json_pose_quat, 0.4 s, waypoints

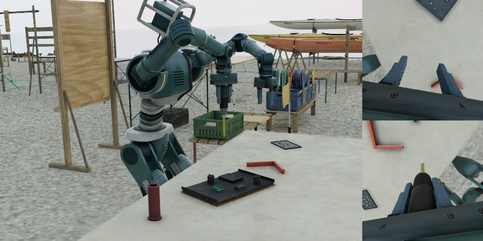R 343 -52 1055, 0 0 -100, -71 -70 0, 36. L 446 235 1005, -1 1 -100, 91 -41 -1, 58. Base. Camera 1063 -1909 1379, -44 88 -20, 90 44 -3
{"right": {"position": [0.343, -0.052, 1.055], "rotation": [0.001, -0.923, 0.385, 0.002], "gripper": 0.036}, "left": {"position": [0.446, 0.235, 1.005], "rotation": [0.006, -0.838, -0.545, 0.002], "gripper": 0.058}, "base": [0.000, 0.000, 0.000]}

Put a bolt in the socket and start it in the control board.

{"right": {"position": [0.343, -0.052, 1.056], "gripper": 0.000}, "base": [0.000, 0.038, 0.001]}
